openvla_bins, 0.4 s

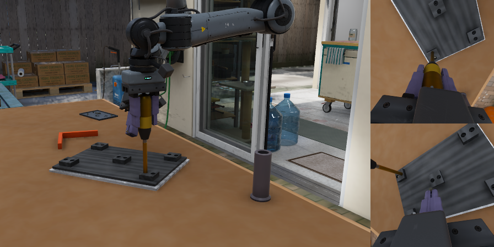R -154 23 1123, -11 91 -41, -80 17 58, 2. L -100 -7 948, -1 97 26, 86 -12 49, 35. Base. Camera 400, 1 -97 -26

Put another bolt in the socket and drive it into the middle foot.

149 154 80 124 41 166 1 128 128 129 128 128 128 70 128 128 128
